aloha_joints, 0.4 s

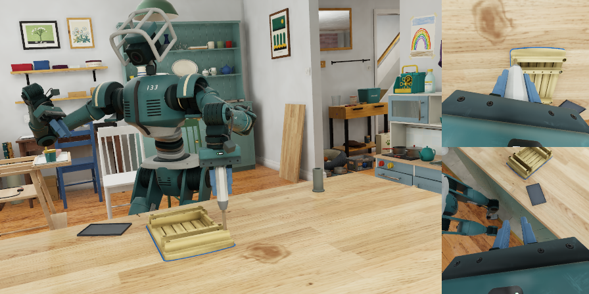R joints 46 52 -20 120 106 -96 136, 374 -174 303, 0 64 -77, 97 17 15, 24. L joints 59 54 -39 60 62 -102 -154, 516 511 156, 0 0 -100, 51 -86 0, 30. Torso joints 384. Base. Camera 1465 946 447, -90 -41 -16, -40 91 -8
[1.025, 0.936, -0.672, 1.051, 1.075, -1.776, -2.691, 0.27, 0.803, 0.909, -0.358, 2.093, 1.845, -1.681, 2.366, 0.22, 0.384, 0.000, 0.000, 0.000]

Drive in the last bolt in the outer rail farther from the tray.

[1.014, 0.933, -0.674, 1.044, 1.076, -1.763, -2.694, 0.00, 0.807, 0.906, -0.361, 2.091, 1.843, -1.682, 2.368, 0.22, 0.384, 0.000, 0.000, 0.000]
